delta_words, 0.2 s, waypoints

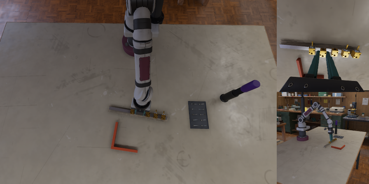R 16 733 120, -3 99 -13, 98 1 -18, 20. Camera 781, 1 95 30, 100 -1 0

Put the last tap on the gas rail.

R down 2 near 1 tipaway 0 close 20
